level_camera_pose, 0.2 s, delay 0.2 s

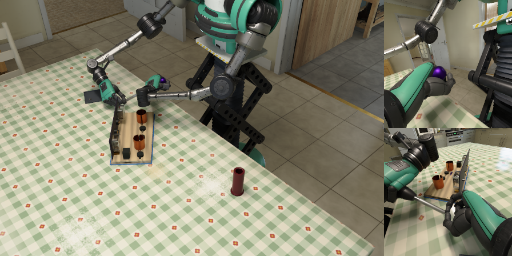R -307 1044 1456, 67 74 4, 6 0 -100, 0, tips 18 39 107, 22 51 109, 6 45 63, -10 43 56, -22 41 51. L -120 993 1500, 46 71 53, 19 50 -84, 0, tips 35 -64 103, 20 -37 69, 5 -36 69, -9 -31 64, -22 -30 63. Base. Camera 1069, 0 63 77, 100 1 0
R423761614567574504506500400000t500500500i500500500m500500500r500500500l500500500 L470748625546571553519550416000t500500500i500500500m500500500r500500500l500500500 B500500500

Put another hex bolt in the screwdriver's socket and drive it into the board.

Rt500495500i497503500m500500501r499500500 L471747625546571553519550415000t499499499i501492487m499493489r499490490l500491486
